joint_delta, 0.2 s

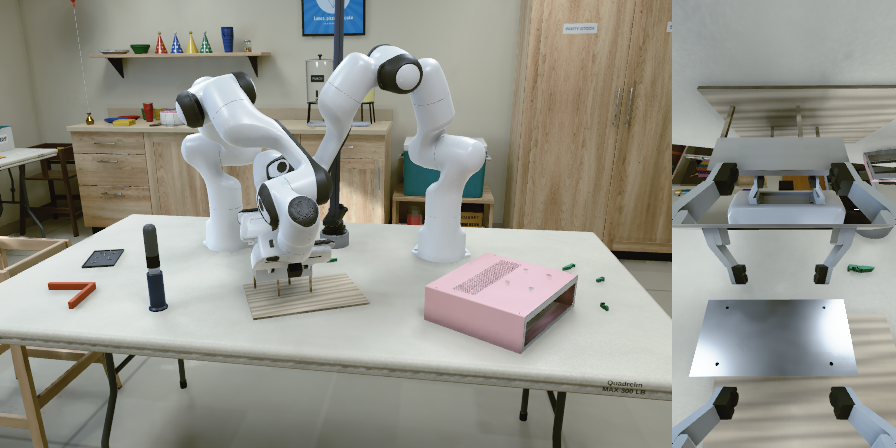R joints 13 44 27 95 -8 88 -162, 466 -37 98, -62 -30 -72, -43 90 0, 80. L joints 38 26 27 124 -60 51 -44, 350 -97 101, 47 23 -85, -43 90 0, 80. Camera 1748 316 617, -94 -17 -29, -17 99 -1

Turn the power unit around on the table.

R502515497490494498496500 L504515493495487496510500
